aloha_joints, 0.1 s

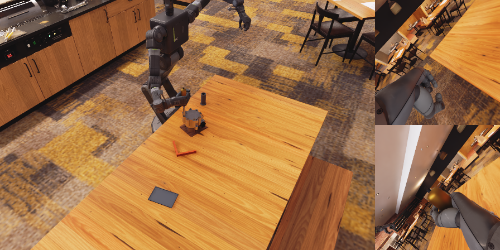R joints 21 31 37 62 107 -98 7, 436 -426 301, 0 100 8, 100 0 8, 0, tips 35 64 102, 20 38 68, 5 37 68, -9 33 63, -22 32 60. L joints -8 108 13 108 107 -52 1, 427 396 398, 0 0 -100, -94 34 0, 7, tips 18 -31 106, 18 -63 108, 6 -44 74, -10 -40 66, -21 -39 60. Torso joints 374. Base. Camera 1278 -1679 1383, -42 61 -67, 83 55 -2
[-0.138, 1.879, 0.222, 1.880, 1.874, -0.902, 0.014, 0.07, 0.018, -0.031, 0.106, 0.018, -0.063, 0.108, 0.006, -0.044, 0.074, -0.010, -0.040, 0.066, -0.021, -0.039, 0.060, 0.367, 0.541, 0.654, 1.076, 1.865, -1.703, 0.124, 0.00, 0.035, 0.064, 0.102, 0.020, 0.038, 0.068, 0.005, 0.037, 0.068, -0.009, 0.033, 0.063, -0.022, 0.032, 0.060, 0.374, 0.000, 0.000, 0.000]

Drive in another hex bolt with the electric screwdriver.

[-0.140, 1.881, 0.222, 1.880, 1.874, -0.901, 0.016, 0.07, 0.018, -0.031, 0.106, 0.018, -0.062, 0.108, 0.006, -0.044, 0.074, -0.010, -0.040, 0.066, -0.021, -0.039, 0.059, 0.365, 0.537, 0.654, 1.067, 1.864, -1.704, 0.119, 0.00, 0.034, 0.066, 0.101, 0.021, 0.045, 0.058, 0.005, 0.045, 0.057, -0.011, 0.044, 0.054, -0.022, 0.041, 0.048, 0.374, 0.000, 0.000, 0.000]
